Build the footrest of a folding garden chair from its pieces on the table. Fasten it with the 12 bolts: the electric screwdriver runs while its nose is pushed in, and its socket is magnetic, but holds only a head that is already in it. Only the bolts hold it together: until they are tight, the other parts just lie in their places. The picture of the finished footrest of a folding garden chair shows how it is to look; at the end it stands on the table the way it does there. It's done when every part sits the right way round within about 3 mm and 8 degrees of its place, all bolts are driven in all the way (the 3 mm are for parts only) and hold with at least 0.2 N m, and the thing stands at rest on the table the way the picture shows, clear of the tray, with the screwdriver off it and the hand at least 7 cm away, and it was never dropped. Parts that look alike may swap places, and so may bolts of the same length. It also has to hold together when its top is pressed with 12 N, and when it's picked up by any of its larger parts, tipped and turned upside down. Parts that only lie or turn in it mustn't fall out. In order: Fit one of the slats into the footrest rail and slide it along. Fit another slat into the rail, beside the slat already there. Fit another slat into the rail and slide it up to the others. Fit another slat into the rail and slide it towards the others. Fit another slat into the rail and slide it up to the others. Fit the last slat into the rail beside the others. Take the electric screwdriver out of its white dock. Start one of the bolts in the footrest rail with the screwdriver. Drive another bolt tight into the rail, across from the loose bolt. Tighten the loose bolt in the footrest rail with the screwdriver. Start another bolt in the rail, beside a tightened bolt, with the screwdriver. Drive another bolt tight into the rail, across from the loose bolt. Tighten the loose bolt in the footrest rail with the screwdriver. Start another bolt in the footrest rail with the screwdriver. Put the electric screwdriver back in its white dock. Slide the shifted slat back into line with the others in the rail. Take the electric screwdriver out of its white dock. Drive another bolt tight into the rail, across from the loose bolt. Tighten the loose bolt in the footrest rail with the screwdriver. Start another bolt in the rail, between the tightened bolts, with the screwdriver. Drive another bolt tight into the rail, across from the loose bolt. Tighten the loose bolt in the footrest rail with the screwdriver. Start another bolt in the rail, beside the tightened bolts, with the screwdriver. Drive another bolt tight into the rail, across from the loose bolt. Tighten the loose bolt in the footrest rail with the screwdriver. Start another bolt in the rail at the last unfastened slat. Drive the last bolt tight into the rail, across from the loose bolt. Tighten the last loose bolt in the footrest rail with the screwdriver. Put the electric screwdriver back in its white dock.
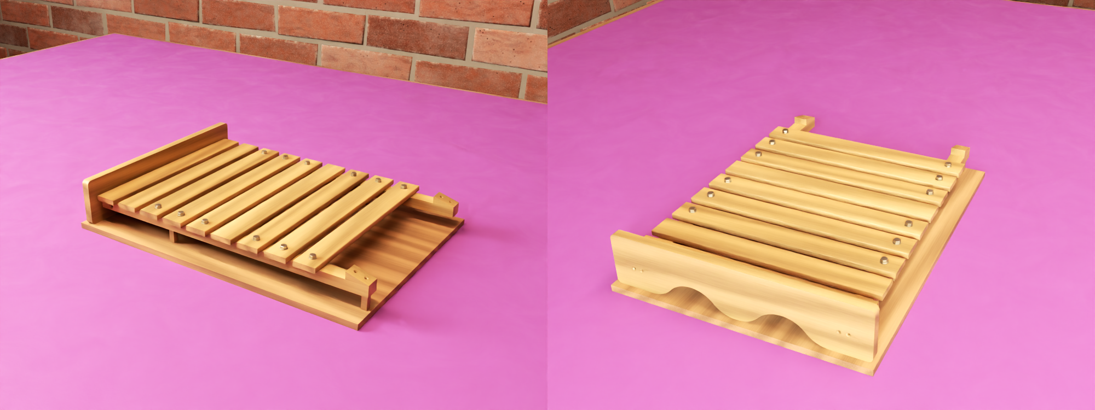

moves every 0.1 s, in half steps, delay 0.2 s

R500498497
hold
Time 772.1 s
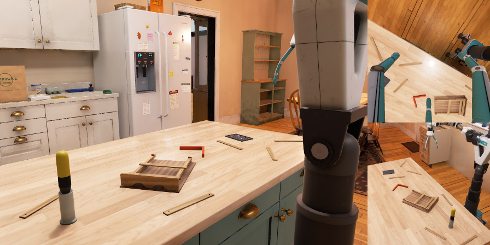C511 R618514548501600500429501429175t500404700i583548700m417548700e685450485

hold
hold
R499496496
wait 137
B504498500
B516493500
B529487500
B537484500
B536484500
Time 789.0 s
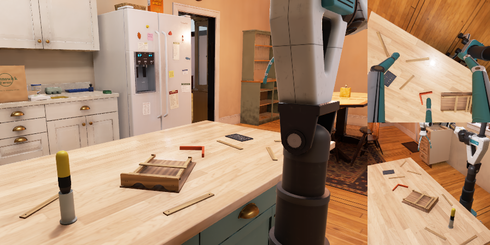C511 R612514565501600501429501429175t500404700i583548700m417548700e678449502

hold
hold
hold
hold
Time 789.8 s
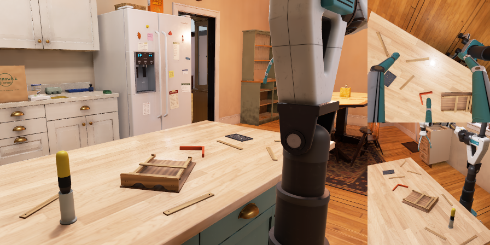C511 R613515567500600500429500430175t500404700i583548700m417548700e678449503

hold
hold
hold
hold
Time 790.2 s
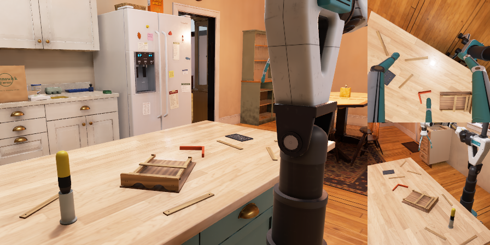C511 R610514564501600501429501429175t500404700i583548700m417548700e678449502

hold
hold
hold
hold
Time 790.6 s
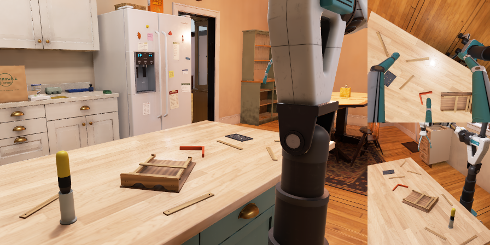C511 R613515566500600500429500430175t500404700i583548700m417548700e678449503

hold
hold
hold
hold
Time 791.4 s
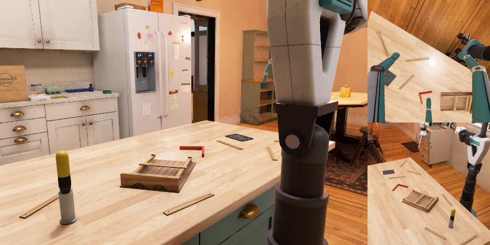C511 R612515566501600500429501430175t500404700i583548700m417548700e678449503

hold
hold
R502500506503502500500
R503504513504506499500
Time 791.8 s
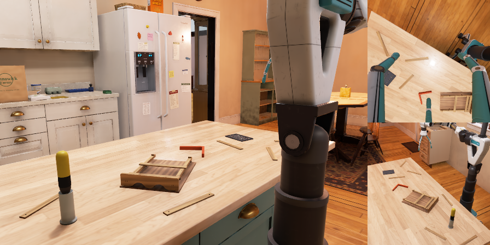C511 R611514565501600501429501429175t500404700i583548700m417548700e678449502

R502508524510510499500
R500510534514514498500
R498512544521516497500
R496512551526520496500
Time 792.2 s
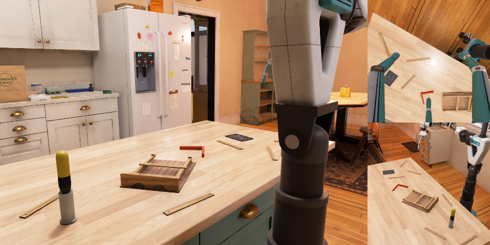C511 R612515568501600504427503432175t500404700i583548700m417548700e678449503

R494514561530522498500e494492508
R493514572534524500500
R491512582538524501500
R487512586542522503500e491492511
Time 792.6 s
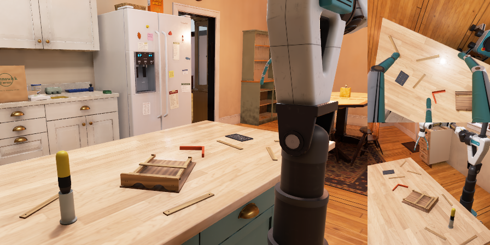C511 R612518579504598518419514443175t500404700i583548700m417548700e677449504

R479510586545520506500
R471506586548516509500e489490509
R459504581550512515500
R445504571550506518500e489494512
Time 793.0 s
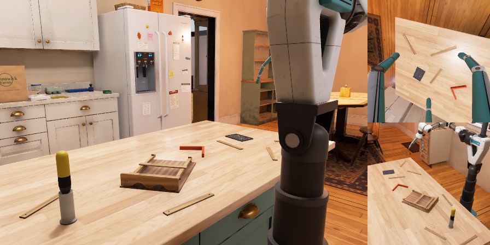C511 R610520593506593537413523456175t500404700i583548700m417548700e675448506

R430504560548498522500
R419508547543492526500e488494513
R412514533539488533500
R413522522531486536500e492498509
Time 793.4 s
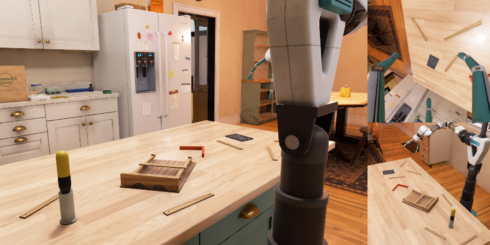C511 R600520610499578563409525468175t500404700i583548700m417548700e673448510

R420530508525484542500
R429542495515482542500e497500505
R439560476504478541500
R446576456493474538500e498504504
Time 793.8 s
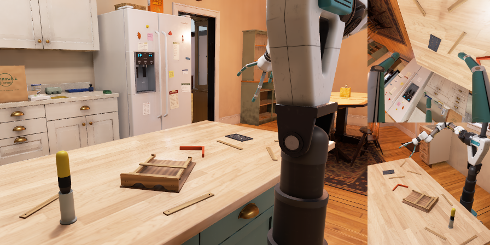C511 R586522615483565574407514466175t500404700i583548700m417548700e671449511

R448586442483468533500
R445588436477462525500e494522511
R442582442476456518500
R447574451475454508500
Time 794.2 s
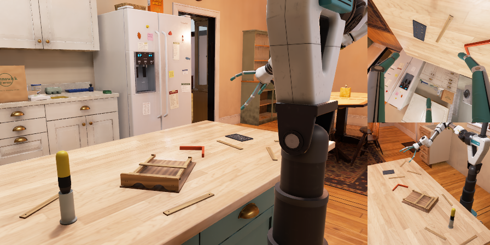C511 R573535608456559568413491452175t500404700i583548700m417548700e671451512

R455570460475454498500e478552527
R473572465472456489500
R499586469469462476500
R523588475470468468500
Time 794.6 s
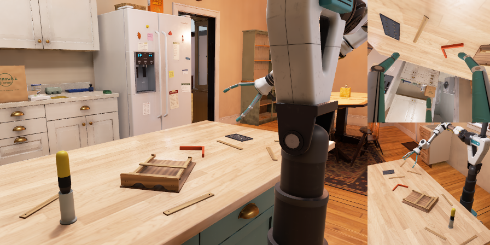C511 R563549599438564546429479433175t500404700i583548700m417548700e668458516

R545590479469476461500
R565588483471484457500e465540530
R582582490472492453500
R590570497475496450500e464526529
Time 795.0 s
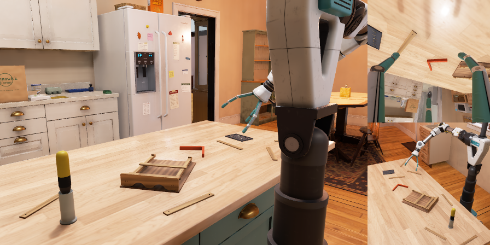C511 R567566593445580522438478425175t500404700i583548700m417548700e663465521

R596560501478502450500
R596546507481504450500
R596534510484508453500
R586524508487510458500e469514522
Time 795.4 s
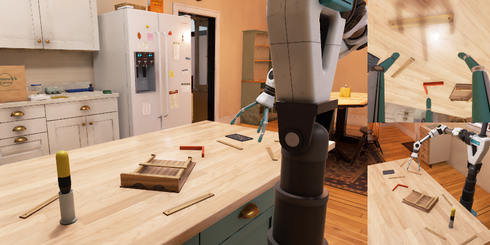C511 R584579592468594509434485427175t500404700i583548700m417548700e658469525

R576514508490510464500
R563506506492508470500
R549502505496508477500
R535500501497506484500
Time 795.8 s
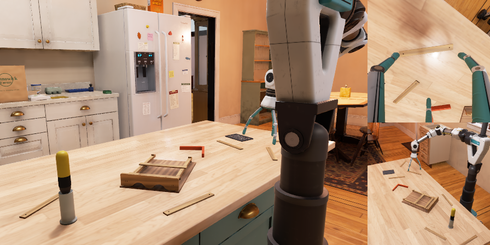C511 R598584594489599503428494431175t500404700i583548700m417548700e654470527

R518498500499504490500
R509498498
R503498497500500497500
R500496497
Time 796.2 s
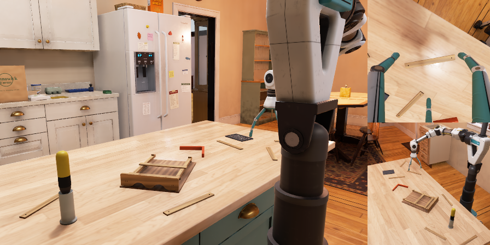C511 R606585595500600501425500434175t500404700i583548700m417548700e653471528

hold
hold
hold
hold
hold
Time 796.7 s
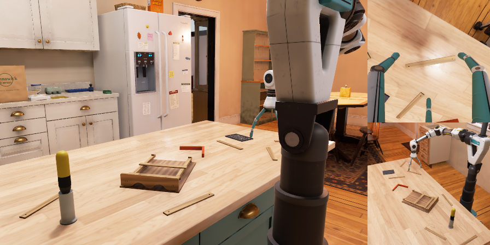C511 R606585595501600501425501433175t500404700i583548700m417548700e652471528

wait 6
R502498496500502500500t500503500i497498500m503498500
R502506496500510500500t500505500i496498500m504498500
R500514494500520500500t500507500i494497500m506497500
R499520496500528500500t500511500i491495500m509495500
R499522496500532500500t500505501i493496502m507496502
R499524496500534500500t500521503i473484504m527484504
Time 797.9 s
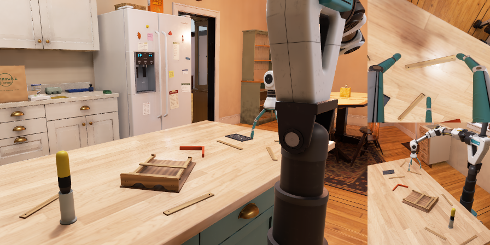C511 R607586595501600501422501437168t500409700i578545700m422545700e652471528

R500524494500536500500t500528503i464479503m536479503
R501524492500536500500t500540500i451471497m549471497
R502524493501536502500t500536495i459477490m541477490
R500524494503536500500t500539489i463479484m537479484
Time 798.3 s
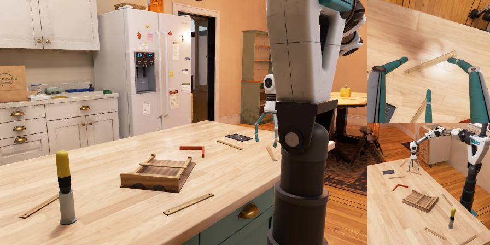C511 R607591594501600500412501453108t500434703i550529704m450529704e651473529

R499526496502536499500t500493499i521512501m479512501
R499526496500536500500i532518506
R498526494500536500500t500487494i522513495m478513495
R499524493500536500500t500505498i498499498m502499498
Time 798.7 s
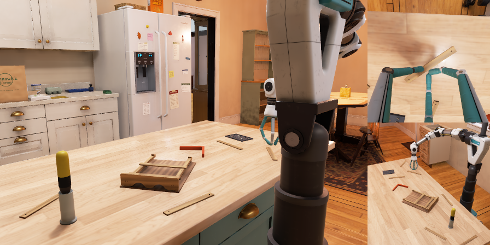C511 R607595594501600501404501473021t500474696i511506694m489506694e650475529

R499524493500536500500t500519496i480488496m520488495
R499526493500536500500t500528491i468481488m532481488
R499524496500534500500t500526488i469482484m531482484
R499520496500528500500t500519489i476487485m524487485
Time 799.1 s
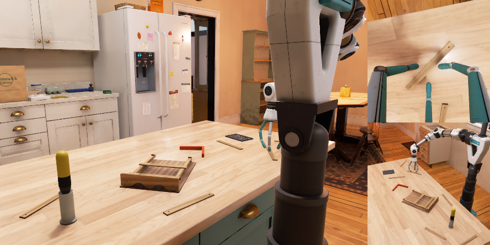C511 R607600593501600500400501494051t500466695i527516695m473516695e648477530

R499512496503522500500t500511491i486493489m514493489
R500506494t500508492i486494489m515494489
Rt500507493i486494489m514495489
Rt500484493i516512490m484513490
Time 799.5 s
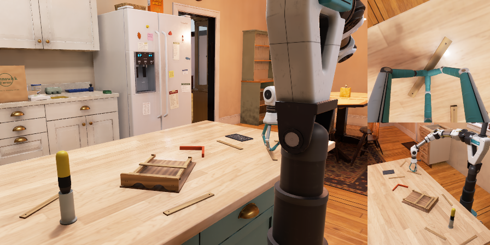C511 R607604593501600500401501512000t500492683i504500682m496499682e646480530

Rt500484489i520514491m480515491
Rt500486491i517512492m484512492
hold
Rt500499498
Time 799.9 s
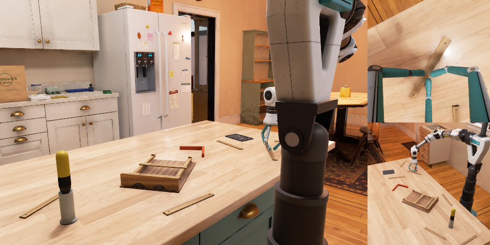C511 R607605593501600501401501514032t500477671i519511671m481511671e647480530

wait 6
R500498497
R500502497
R499508496
R497510497
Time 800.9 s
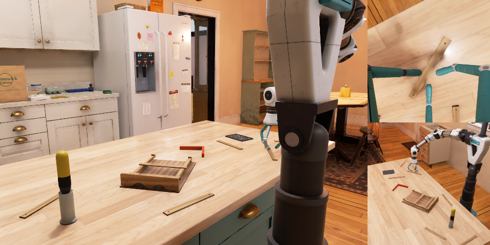C511 R607605593501600501401501514037t500475667i522513668m479513668e647480530

R497510497
R496510498500500500500
R497510497
R497508497
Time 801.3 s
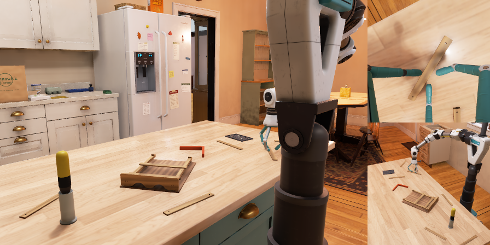C511 R607607593501600501401501514037t500475667i522513668m479513668e646481530

R497508497
R497508497
R499510496
R499508496
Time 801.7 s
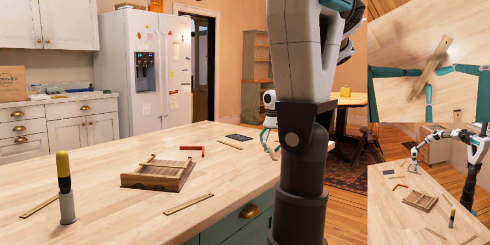C511 R606609593501600500401501514037t500475667i522513668m479513668e644483531

R499508496
R500508497
R500508497
R500508497
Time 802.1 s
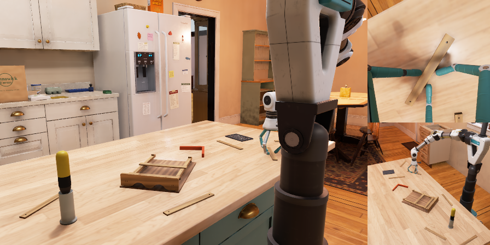C511 R606611593501600500401501514037t500475667i522513668m479513668e643484531

R500496497
hold
Rm500499500
Rt500499501
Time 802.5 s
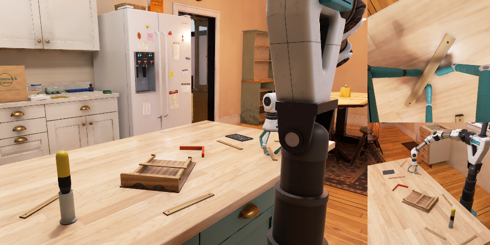C511 R606612593501600500401501514037t500475667i522513667m479513668e643484531

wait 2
Rt500499501
Rt500503501i497498500m503498500
Rt500505500i496497500m505498500
Rt500505500i496497500m505498500
Rt500502500i496498500m504498500
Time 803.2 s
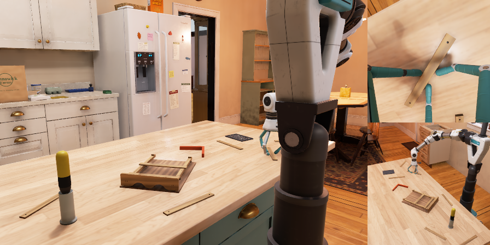C511 R606612593501600500401501514033t500477668i520512667m480511668e643484531

Rt500499500i496498500m503497500
R499500496t500502499i498499499m502498499
R499502496t500505497i497497497m504497497
hold
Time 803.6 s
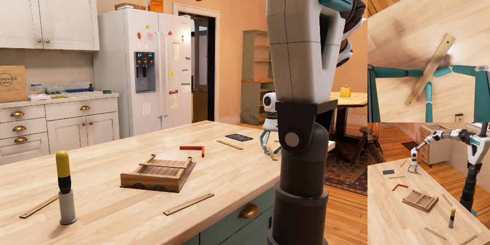C511 R606612593501600500401501514026t500478668i516510668m485510668e643484531

Rt500505498i497497498m503497498
R499500496
R499502496i498497499
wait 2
Rm501496499
hold
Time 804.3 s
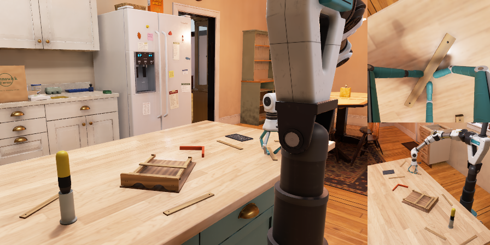C511 R606612593501600501401501514023t500480666i514510666m487510666e643484531

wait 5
Re498526494
Re498526494
R500500497
R500494497
R500484497
R500472497i499497499
R502456496m502497499
R499436496t500504499i499498500
R499420496
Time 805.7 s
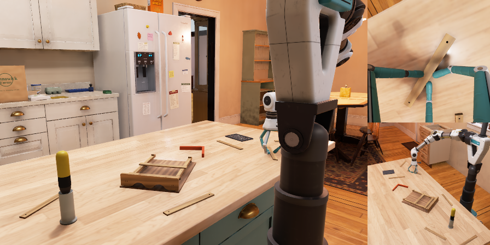C511 R606610593501600501401501514022t500480666i514509666m487509666e645482531

R497412497
R497418497
R497434497
R499456496497500500500
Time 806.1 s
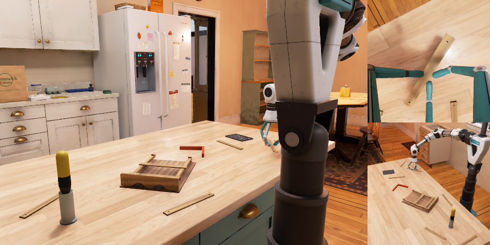C511 R606598593501600501401501514021t500481667i513509666m488509666e650475529

R500476497
hold
hold
hold
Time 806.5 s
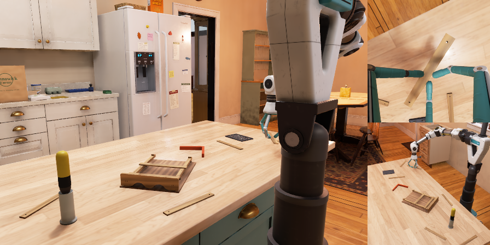C511 R606591593501600500401501514021t500481667i513509666m488509666e651473529

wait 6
Re502514499
hold
R500496497e506520498
R500494497e506520498
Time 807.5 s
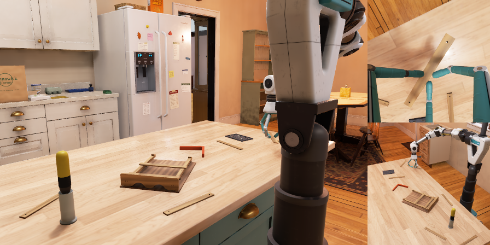C511 R606591593501600500401501514021t500481667i513509666m488509666e652474528

Re507524496
Re507526496
Re507528496
R499496496e507530496
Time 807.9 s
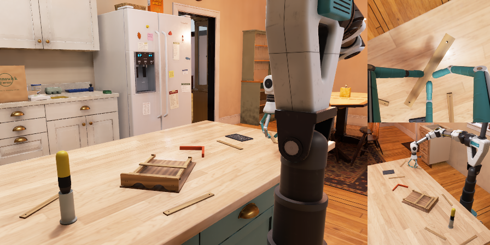C511 R606591593501600500401501514021t500481667i513509666m488509666e654477528

Re509532495
R500494497e509534495
Re509536495
Re509538495
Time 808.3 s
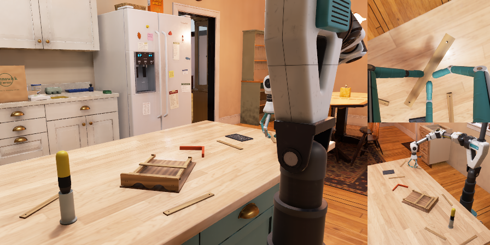C511 R606591593501600500401501514021t500481667i513509666m488509666e655481527

Re509540495
Re509542495
Re509544495
Re509546495
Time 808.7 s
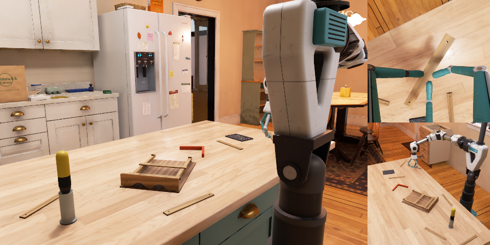C511 R606590593501600500401501514021t500481667i513509666m488509666e658488525

Re507546496
Re507548496
Re507550496
Re506552495
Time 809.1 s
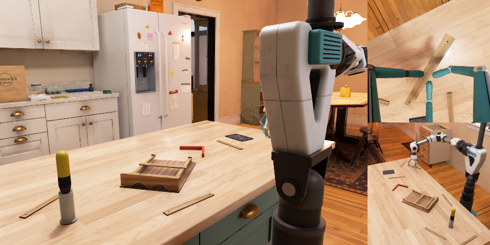C511 R606591593501600500401501514021t500481667i513509666m488509666e659493524

Re509548492
Re506548495
Re503546497
Re500546500
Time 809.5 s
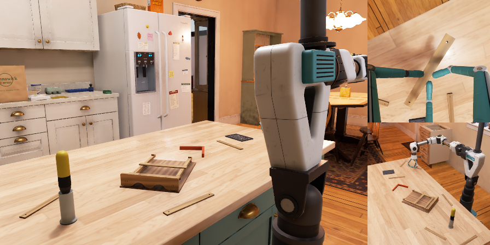C511 R606591593501600500401501514021t500481667i513509666m488509666e661501523

Re500544500
Re499542498
Re497542500
Re497540500
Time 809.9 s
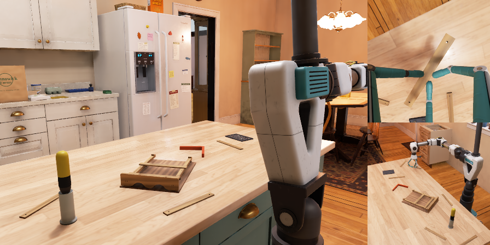C511 R606590593501600500401501514021t500481667i513509666m488509666e662510522

Re496538501
Re496536501
Re496534501
R500498497e496532501
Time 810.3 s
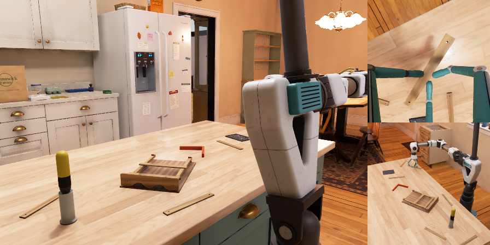C511 R606590593501600500401501514021t500481667i513509666m488509666e662514522

Re494530502
hold
Re495526504
hold
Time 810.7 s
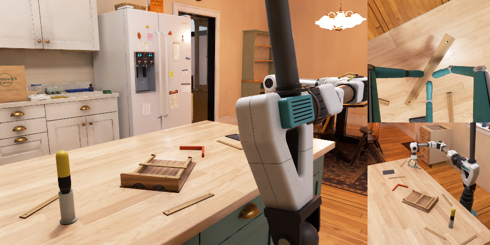C511 R606590593501600500401501514021t500481667i513509666m488509666e661520522

Re495522504
R499500498
hold
hold
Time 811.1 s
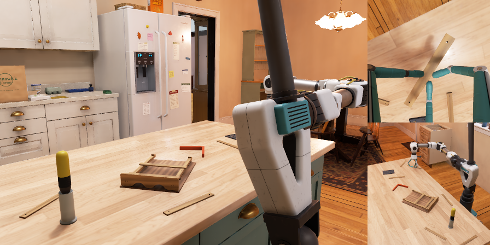C511 R606590593501600500401501514021t500481667i513509666m488509666e661523522

Re497510503
hold
hold
hold
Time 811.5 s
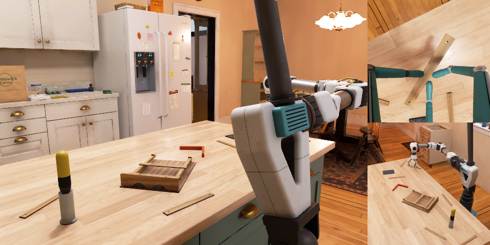C511 R606590593501600500401501514021t500481667i513509666m488509666e661524522

hold
hold
hold
hold
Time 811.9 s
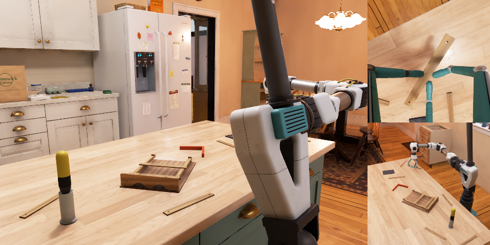C511 R606590593501600500401501514021t500481667i513509666m488509666e661524522

hold
hold
R500498497
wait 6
R490496495500492500500
R478494493500480500500
